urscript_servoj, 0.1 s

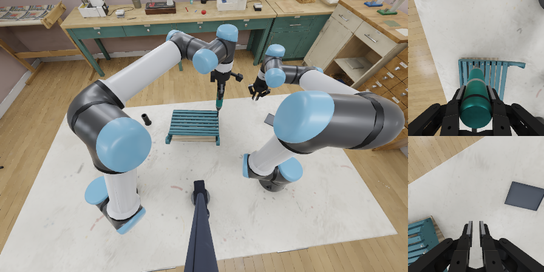R joints -15 -3 115 112 90 13, 518 -400 200, 1 0 -100, -46 -89 -1, 12. L joints 44 27 61 89 90 126, 460 -153 311, 0 0 -100, -99 14 0, 39. Camera -94 -7 847, 49 -6 -87, -11 -99 0
servoj([-0.2544, -0.0598, 2.0150, 1.9567, 1.5656, 0.2209]) # right
rq_move(218) # right
servoj([0.7696, 0.4734, 1.0727, 1.5470, 1.5716, 2.1974]) # left
rq_move(139) # left

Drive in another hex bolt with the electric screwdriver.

servoj([0.7700, 0.4752, 1.0718, 1.5453, 1.5727, 2.1977]) # left
rq_move(169) # left
